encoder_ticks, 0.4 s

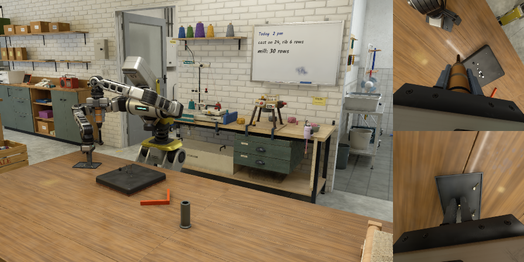R joints 82 44 -101 108 79 -76 121, 411 -169 18, 1 0 -100, 83 56 1, 10. L joints 112 8 -84 70 108 -105 99, 459 1 316, 0 0 -100, -55 83 0, 35. Torso joints 339. Base. Camera 1606 1366 666, -82 -52 -24, -54 84 0
2983,2551,903,3274,2951,1179,3429,10,3320,2139,1087,2842,3273,853,3173,35,339,0,0,2048

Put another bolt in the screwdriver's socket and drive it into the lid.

2978,2550,901,3271,2947,1182,3429,23,3321,2138,1088,2841,3273,852,3173,25,339,0,0,2048
